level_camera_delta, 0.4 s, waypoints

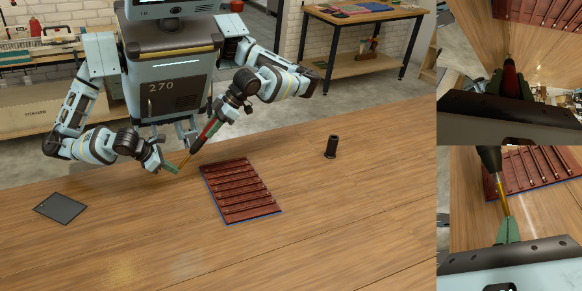R -145 775 970, 68 70 20, 29 0 -96, 1. L -28 637 1004, -60 78 -18, 25 -3 -97, 30. Base. Camera 1604, 1 57 82, 100 -1 0

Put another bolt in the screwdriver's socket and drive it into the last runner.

R500499500500500500499 L498502500468543490470 B500500500
